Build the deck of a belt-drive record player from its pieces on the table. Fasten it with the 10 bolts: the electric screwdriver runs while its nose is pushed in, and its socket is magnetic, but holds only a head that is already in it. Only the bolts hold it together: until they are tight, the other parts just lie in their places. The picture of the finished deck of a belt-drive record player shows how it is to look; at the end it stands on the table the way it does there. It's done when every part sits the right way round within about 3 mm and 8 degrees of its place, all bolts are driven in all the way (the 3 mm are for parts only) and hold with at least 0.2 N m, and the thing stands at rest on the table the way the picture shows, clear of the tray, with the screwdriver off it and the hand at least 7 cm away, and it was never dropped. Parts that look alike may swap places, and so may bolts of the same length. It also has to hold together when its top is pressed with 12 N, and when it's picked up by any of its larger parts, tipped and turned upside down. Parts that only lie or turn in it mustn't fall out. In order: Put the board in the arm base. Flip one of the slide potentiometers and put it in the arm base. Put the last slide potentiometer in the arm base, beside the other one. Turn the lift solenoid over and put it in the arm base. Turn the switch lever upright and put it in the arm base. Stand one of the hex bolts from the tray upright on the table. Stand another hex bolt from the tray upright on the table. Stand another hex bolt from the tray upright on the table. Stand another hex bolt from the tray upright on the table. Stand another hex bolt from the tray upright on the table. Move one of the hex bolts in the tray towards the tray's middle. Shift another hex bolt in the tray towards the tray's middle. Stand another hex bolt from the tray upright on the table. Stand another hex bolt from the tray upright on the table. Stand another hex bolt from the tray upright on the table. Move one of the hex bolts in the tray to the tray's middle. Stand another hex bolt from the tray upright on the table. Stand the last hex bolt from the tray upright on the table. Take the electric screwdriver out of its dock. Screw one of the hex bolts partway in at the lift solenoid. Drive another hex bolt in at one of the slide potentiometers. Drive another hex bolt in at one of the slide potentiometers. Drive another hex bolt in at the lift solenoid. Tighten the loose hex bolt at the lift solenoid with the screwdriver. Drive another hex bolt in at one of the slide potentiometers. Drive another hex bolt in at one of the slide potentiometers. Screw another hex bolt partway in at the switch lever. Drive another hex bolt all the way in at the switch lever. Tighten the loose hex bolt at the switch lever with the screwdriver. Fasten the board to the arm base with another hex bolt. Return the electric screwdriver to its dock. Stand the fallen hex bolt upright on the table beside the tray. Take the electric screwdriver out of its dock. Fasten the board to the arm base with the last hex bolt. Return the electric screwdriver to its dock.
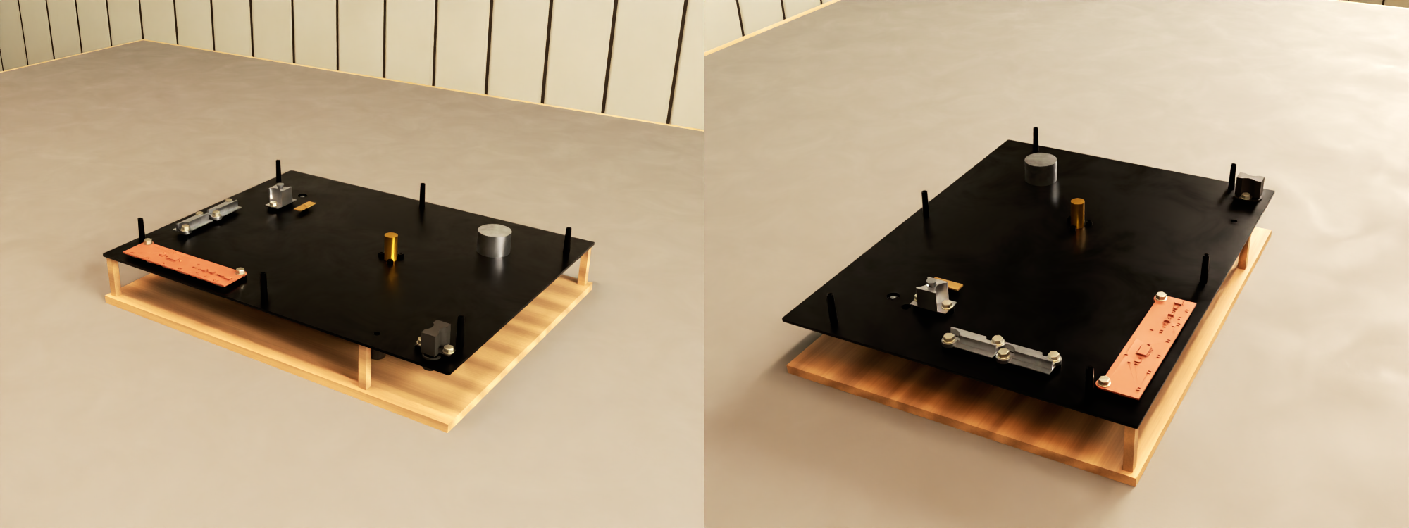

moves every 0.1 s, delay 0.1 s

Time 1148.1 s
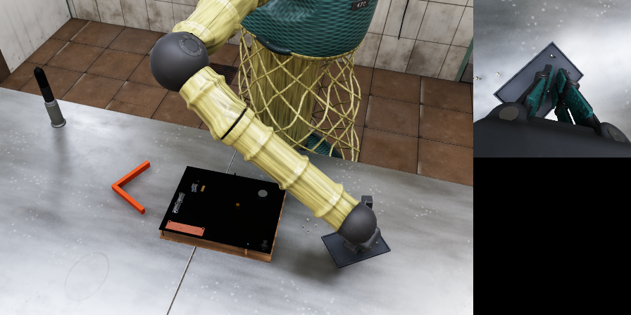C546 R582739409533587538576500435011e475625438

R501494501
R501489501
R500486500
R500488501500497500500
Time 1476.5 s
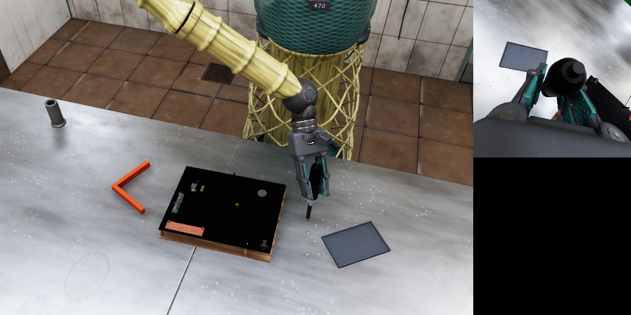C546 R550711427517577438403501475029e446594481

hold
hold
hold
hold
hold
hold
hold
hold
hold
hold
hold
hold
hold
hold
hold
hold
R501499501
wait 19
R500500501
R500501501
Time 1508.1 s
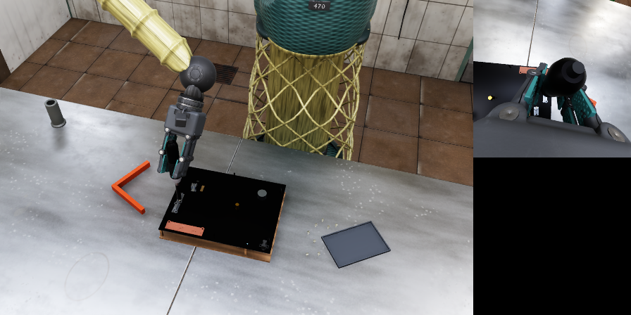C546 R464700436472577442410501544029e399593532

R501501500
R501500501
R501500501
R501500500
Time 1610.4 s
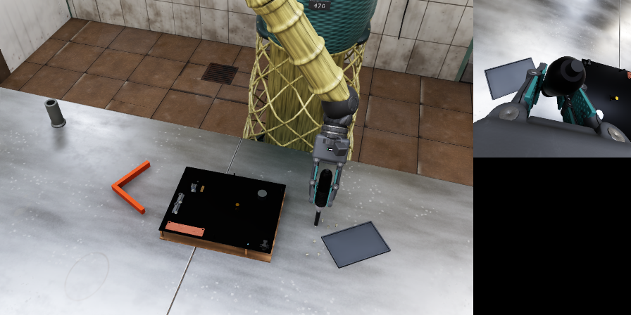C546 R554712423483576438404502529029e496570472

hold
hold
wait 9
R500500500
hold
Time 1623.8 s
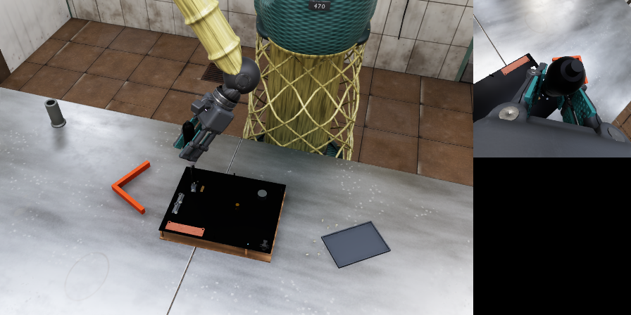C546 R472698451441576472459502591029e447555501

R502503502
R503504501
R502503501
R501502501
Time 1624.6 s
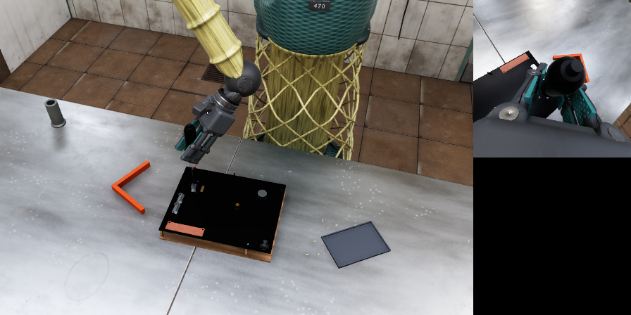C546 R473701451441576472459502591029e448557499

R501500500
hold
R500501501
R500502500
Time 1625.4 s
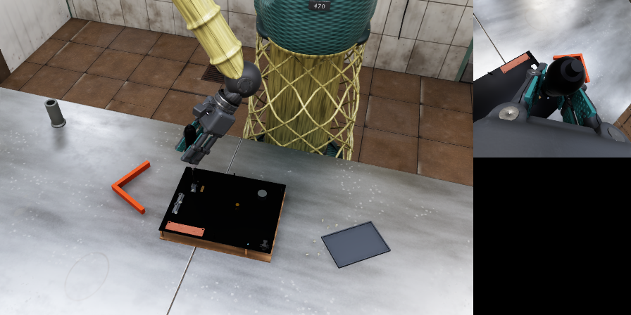C546 R473701451442576472459502591029e448557498

hold
hold
hold
R501500500
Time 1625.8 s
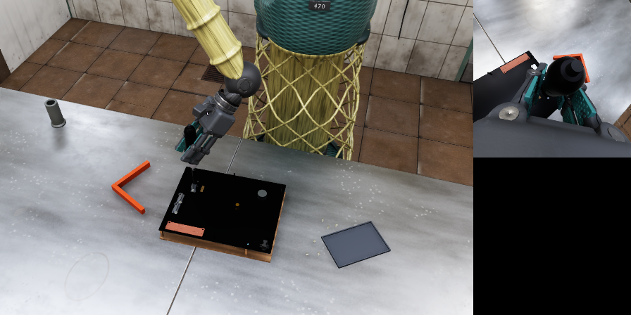C546 R473701451441576472459502591029e448557498

hold
hold
hold
hold
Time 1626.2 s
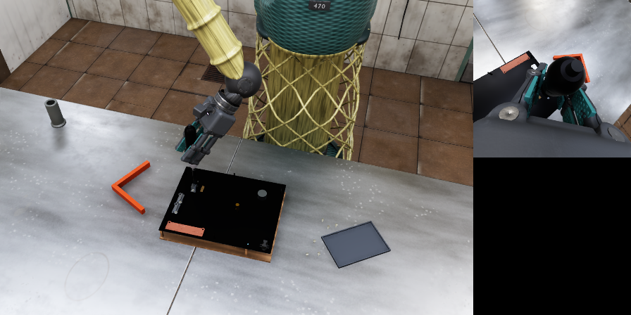C546 R473701451441576472459502591029e448557498

hold
hold
hold
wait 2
R500499501
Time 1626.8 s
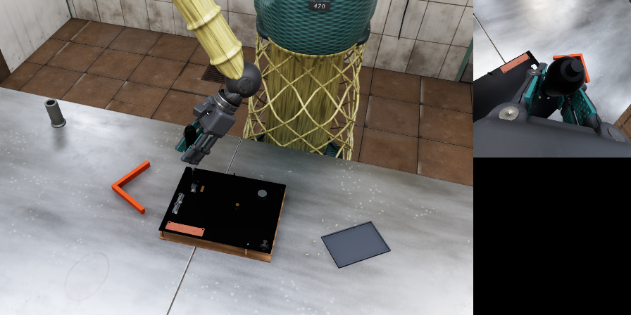C546 R473701451441576472459502591029e448557498

R500498501
hold
hold
hold
R501499499
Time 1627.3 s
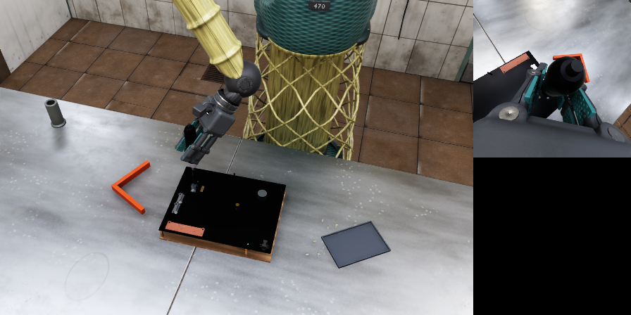C546 R473701451441576472459502591029e448557499

R501500499
R501501500
R500501500
R500501500
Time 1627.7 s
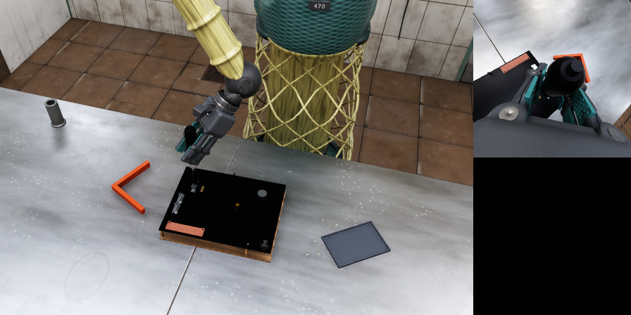C546 R473702451441576472459502591029e448557498

R500501500
R501501500
R501501501
hold
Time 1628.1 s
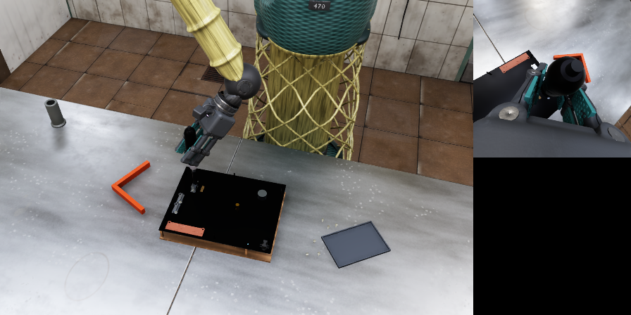C546 R473703451441576472459502591029e448558498

R500501501
R500499500
hold
hold
hold
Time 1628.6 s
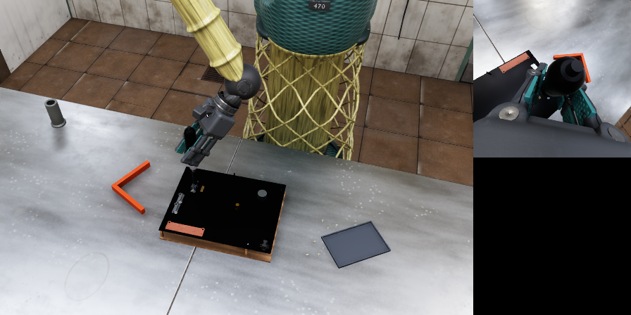C546 R473703451441576472459502591029e448558497

hold
hold
hold
hold
R501500501
hold
hold
hold
R500500500
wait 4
R500500501
R499500501
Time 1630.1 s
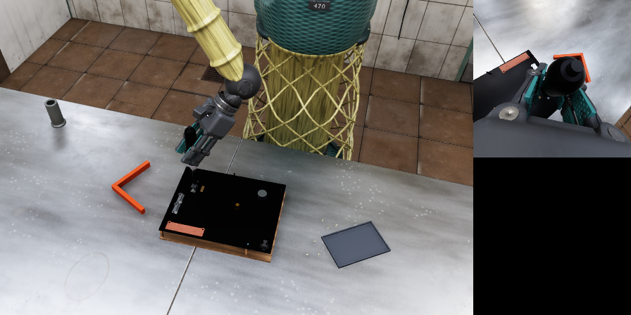C546 R473703451441576472459502591029e448558497

hold
hold
hold
R501500499
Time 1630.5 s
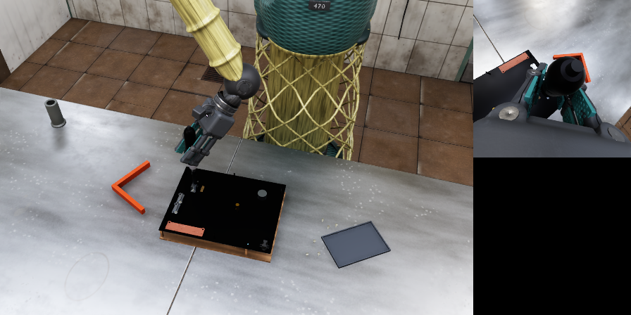C546 R472703451442576472459502591029e448558498

R502500499
R502500500
R502500501
R501500502
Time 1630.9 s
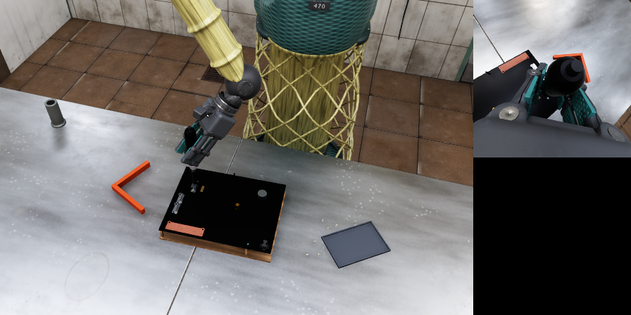C546 R473703451441576473459501591029e449558497

R500500502
R500500502
R499500501
hold
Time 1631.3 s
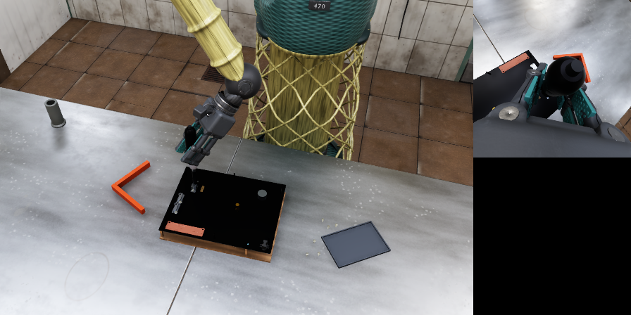C546 R473703452441576471459503591029e448558497

hold
R500500499
hold
R501501500
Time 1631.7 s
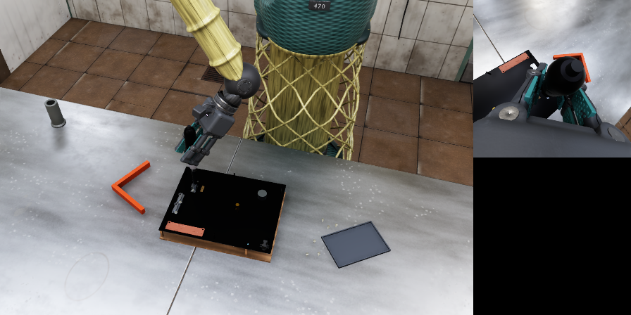C546 R472703451442576472459503591029e448558498

R501502500
R501503500
R500503500
hold
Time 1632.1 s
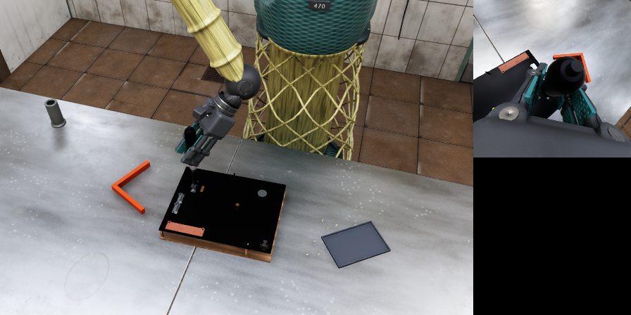C546 R473703451441576472459502591029e448558497

hold
hold
hold
R500502501
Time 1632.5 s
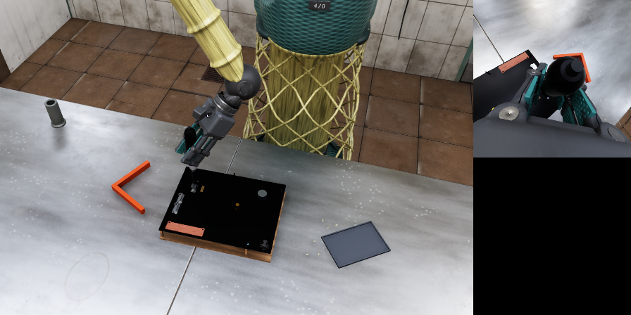C546 R473703451441576472459502591029e448558497

hold
hold
hold
hold
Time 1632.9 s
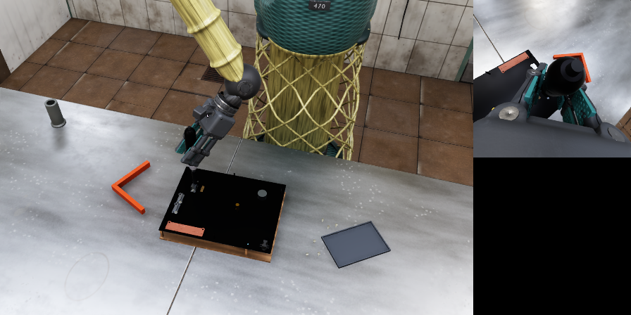C546 R473703451441576472459503591029e448559497

hold
hold
hold
hold
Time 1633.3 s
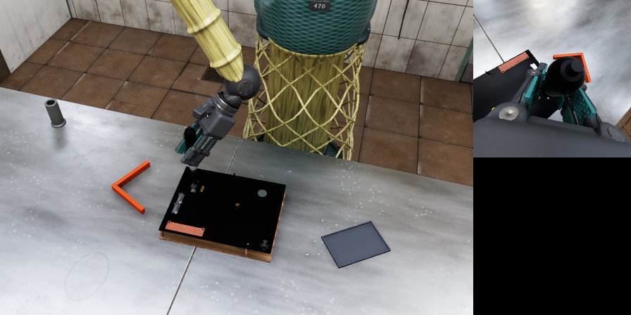C546 R473704451441576472459503591029e448559497

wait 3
R500502500
hold
R500503501
hold
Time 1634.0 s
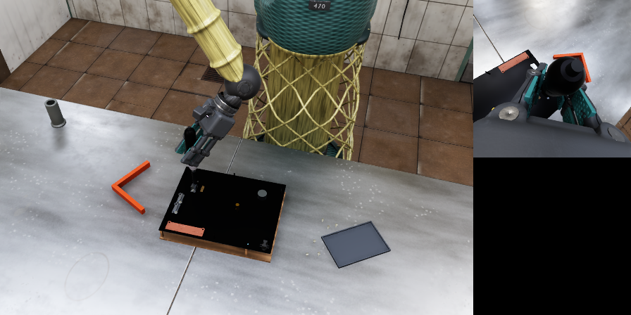C546 R473704451441576472459502591029e448559497

hold
hold
hold
hold
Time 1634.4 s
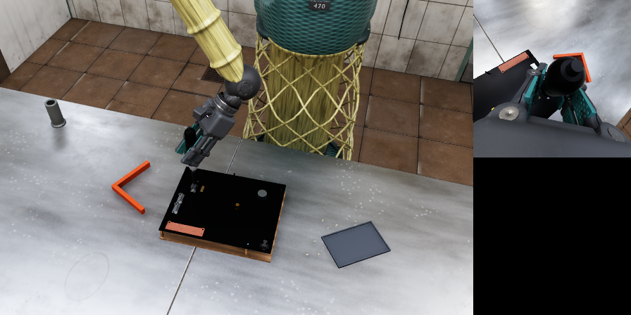C546 R473704451441576472459503591029e448559497

hold
hold
hold
R500503500
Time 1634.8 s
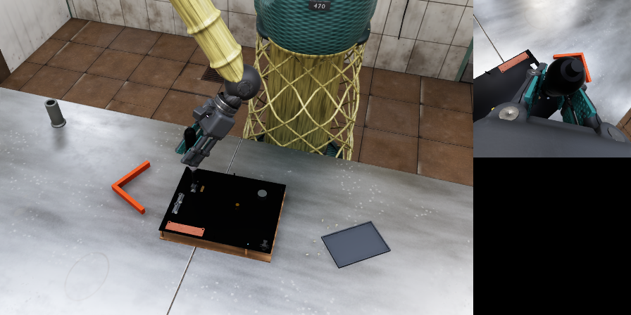C546 R473704451441576472459503591029e448559497

hold
hold
hold
hold
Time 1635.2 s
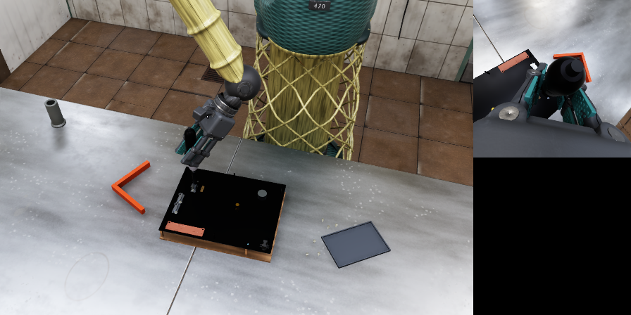C546 R473704451441576472459502591029e448559497

hold
hold
hold
R500503501
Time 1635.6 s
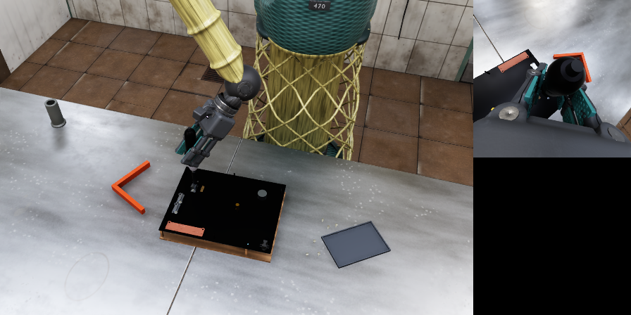C546 R473704451441576472459502591029e448559497

hold
hold
hold
hold
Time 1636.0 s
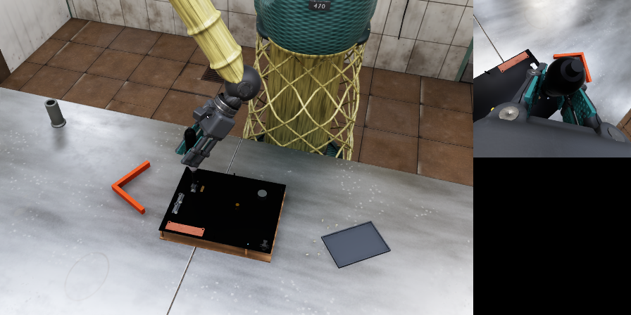C546 R473704451441576472459503591029e448559496

hold
hold
hold
Re560469488
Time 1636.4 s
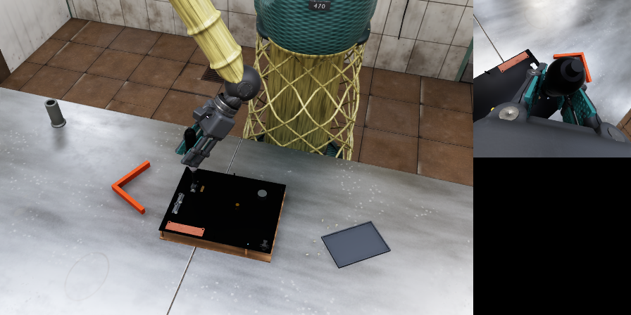C546 R473704451441576472459503591029e448559496

hold
hold
R501500501
R498499502500500499500
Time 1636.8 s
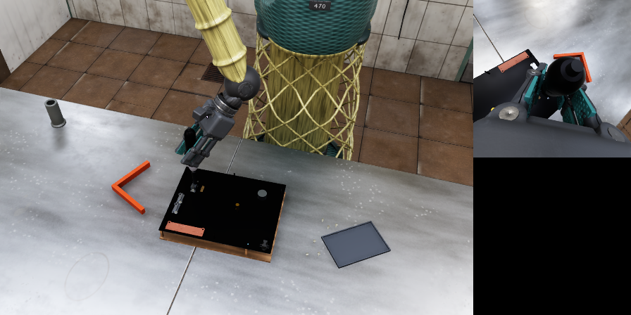C546 R473704451441575472459502591029e463551493

R498498505497500498500
R500497508494500500500
R500498510492500501500
R500499512491501500500
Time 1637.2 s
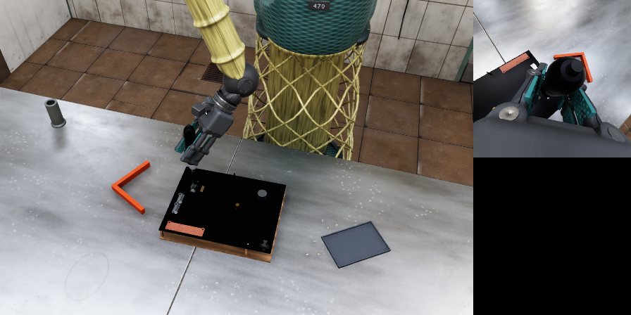C546 R472704453442575467459508591029e461551495

R500499514490501500500
R500500514490500500500
R501500513490500500500
R501500512490500500500
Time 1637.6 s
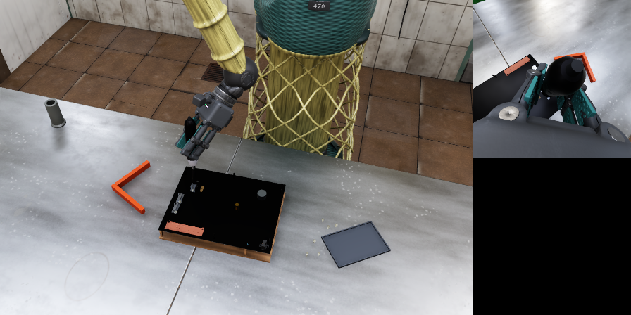C546 R472704458442569456459522589029e458554494

R501498508492500500500
R501496504
R501494501
hold
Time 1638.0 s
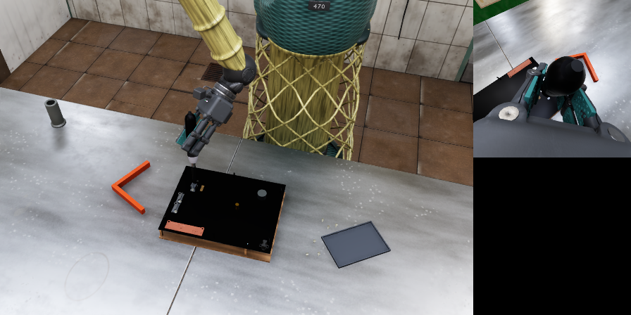C546 R472704461443564449459531586029e456558493

hold
hold
hold
hold
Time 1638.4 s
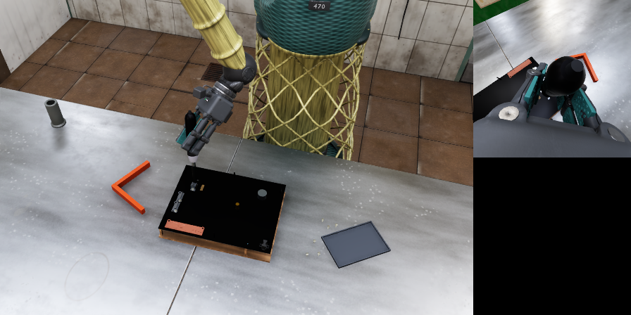C546 R472704461443564449459531586029e455557493

hold
hold
hold
R501500501
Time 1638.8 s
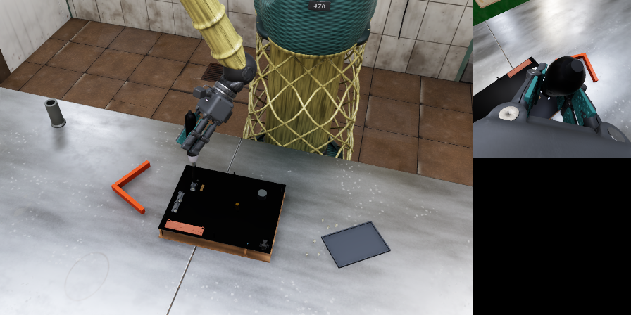C546 R472704461443564449459531586029e456557493

R501502502
R501503505496501500500
R500503508493500500500
R500503509492500500500
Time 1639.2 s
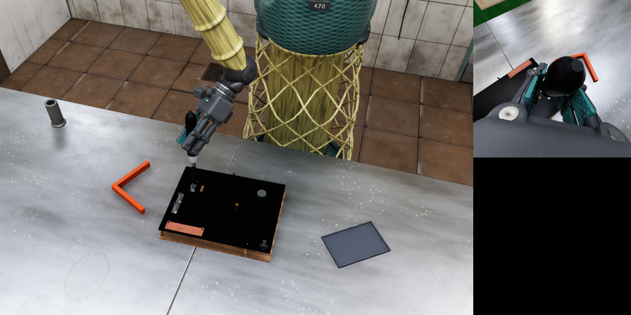C546 R472705462442563448460533585029e455559492

R500502508492500500500
R500498505
R500495502498500500500
hold
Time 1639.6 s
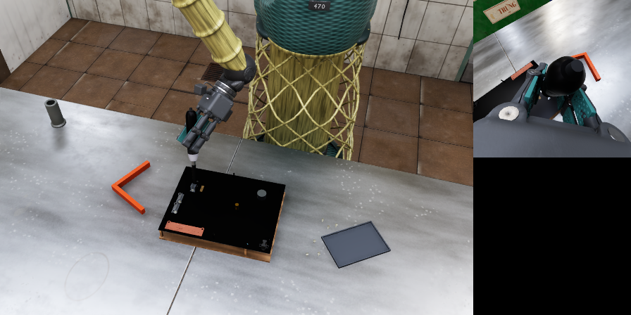C546 R472705465442557442460542581029e454564490

hold
R501499500
hold
hold
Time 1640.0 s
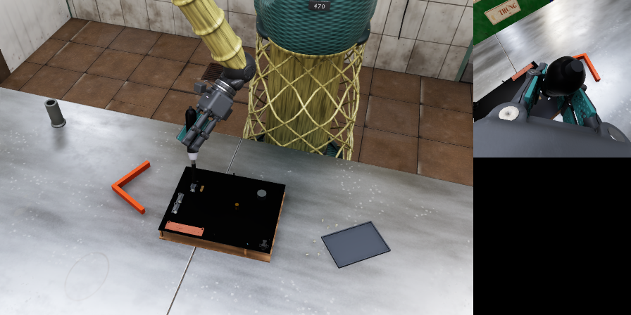C546 R472705465442557442460542581029e454563490

hold
hold
hold
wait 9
R501494497503500500500
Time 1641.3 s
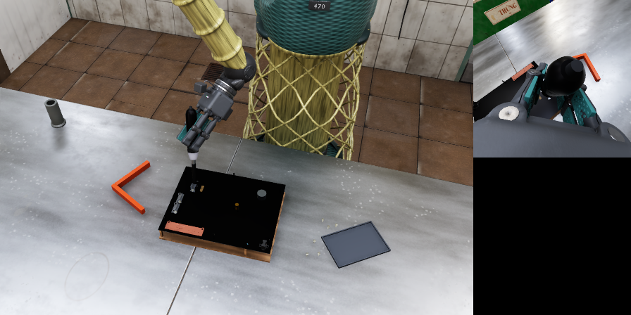C546 R472705465442557442460542581029e454563490

R501486494506500500500
R501480490510500500500
R501478487513500501500
R501481485512500500500
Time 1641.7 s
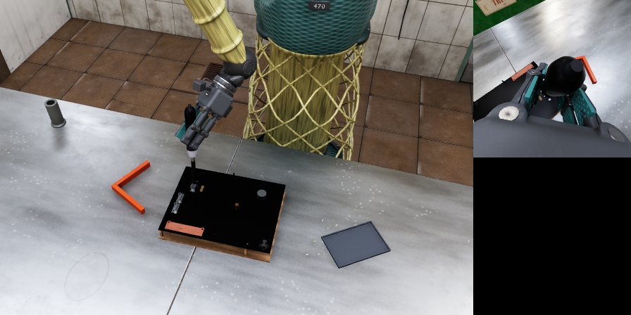C546 R472699462442563448459533585029e455555495

R501486485510500499500
R499493481511500500500e508487507
R499499475514500500500
R500503476513500500500
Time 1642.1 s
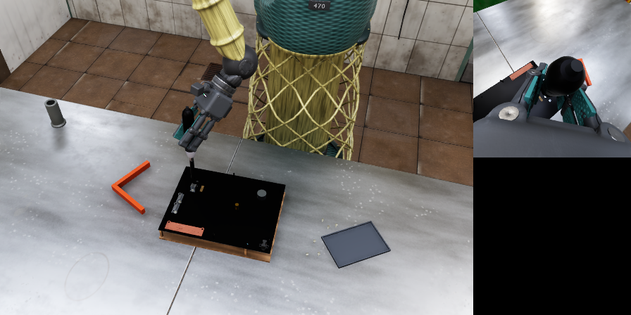C546 R471695455442571460459517590029e460545501

R501504481510500500500
R500505488507499501500
R499506492505499501500
R500505496503500500500
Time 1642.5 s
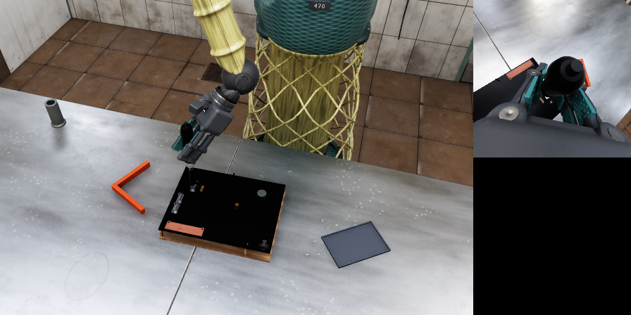C546 R471697447442576471459504591029e465545498

R501501498501500500500
hold
hold
hold
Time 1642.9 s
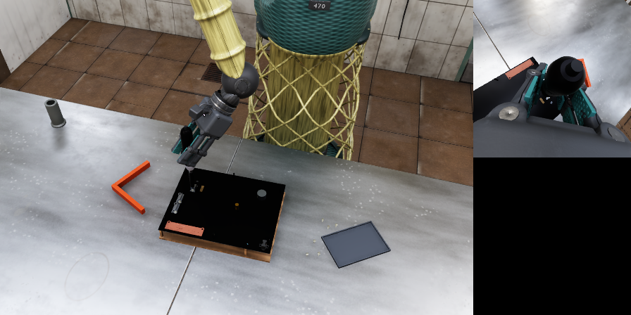C546 R471698446442576472459502591029e466546497

hold
hold
hold
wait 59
R500501500
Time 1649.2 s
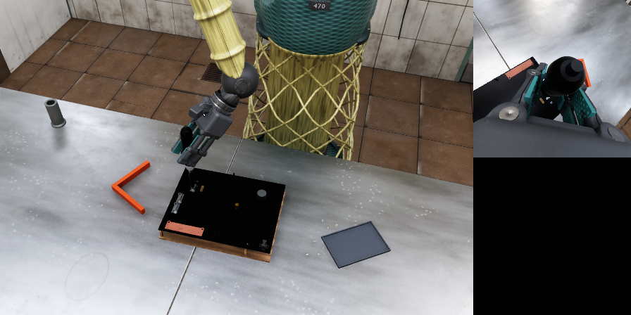C546 R471698446442576472459502591029e466546497

R499503500
R499504501
R500503501
R501502501
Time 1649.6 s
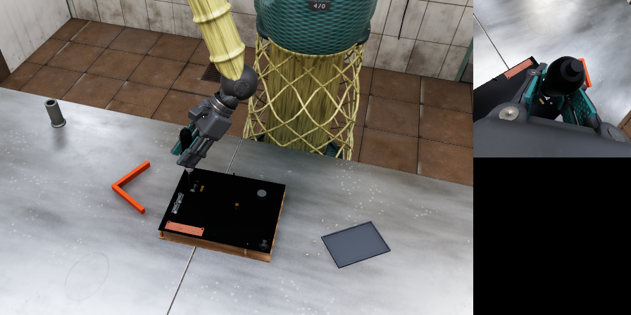C546 R471700446442576472459502591029e465547496

R501501501
R501502500
R501502500
R501502499
